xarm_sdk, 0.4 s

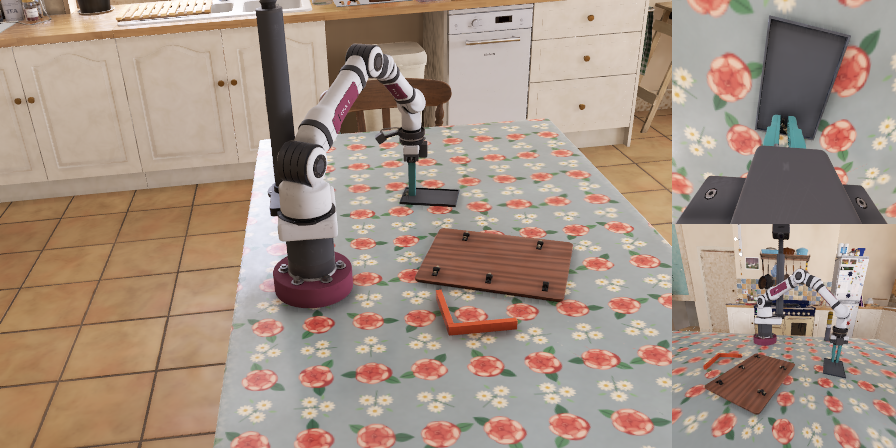R 273 418 20, 0 1 -100, -19 -98 -1, 10. Camera 45 -1306 819, 1 89 -46, 100 -4 -7
arm.set_servo_cartesian([273.4, 417.6, 19.8, -179.4, 0.1, -10.8])
arm.set_gripper_position(107)

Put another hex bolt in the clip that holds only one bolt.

arm.set_servo_cartesian([273.4, 418.7, 15.1, -179.3, 0.1, -10.3])
